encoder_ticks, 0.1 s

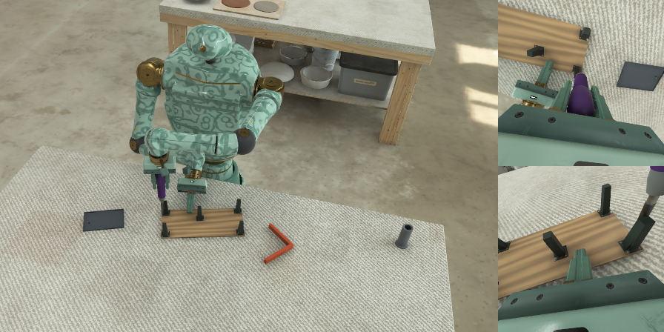R joints 28 11 -68 111 -4 -91 -91, 457 25 22, 84 15 -52, 17 -98 0, 0. L joints 97 -2 -84 74 -136 117 55, 499 -69 165, 1 1 -100, 31 -95 -1, 35. Torso joints 256. Base. Camera 1794 445 1441, -76 -12 -65, -21 98 7
2362,2173,1275,3306,2001,1010,1011,0,3149,2023,1092,2891,505,3377,2671,35,256,0,0,2048

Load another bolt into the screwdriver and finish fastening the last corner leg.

2363,2173,1277,3302,2008,1011,1008,0,3143,2024,1091,2890,504,3372,2672,25,255,0,0,2048
